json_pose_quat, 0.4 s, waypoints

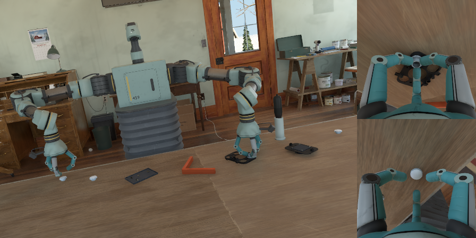R 353 -411 795, -1 0 -100, -100 0 1, 44, tips 0 -30 133, 26 15 132, -26 15 132. L 515 385 770, 0 0 -100, 100 -3 0, 17, tips 0 16 132, 14 -8 132, -15 -8 132. Base. Camera 1582 12 1247, -97 9 -24, 13 98 -15
{"right": {"position": [0.353, -0.411, 0.795], "rotation": [0.001, 0.707, -0.707, -0.004], "gripper": 0.044, "thumb": [0.000, -0.030, 0.133], "index": [0.026, 0.015, 0.132], "middle": [-0.026, 0.015, 0.132]}, "left": {"position": [0.515, 0.385, 0.770], "rotation": [0.001, -0.717, -0.697, 0.001], "gripper": 0.017, "thumb": [0.000, 0.016, 0.132], "index": [0.014, -0.008, 0.132], "middle": [-0.015, -0.008, 0.132]}, "base": [0.000, 0.000, 0.000]}

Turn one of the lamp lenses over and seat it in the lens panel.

{"right": {"position": [0.354, -0.411, 0.795], "thumb": [0.000, -0.029, 0.133], "index": [0.025, 0.015, 0.132]}, "left": {"position": [0.515, 0.385, 0.764], "gripper": 0.020, "thumb": [0.000, 0.019, 0.132], "index": [0.016, -0.009, 0.132], "middle": [-0.017, -0.009, 0.132]}}
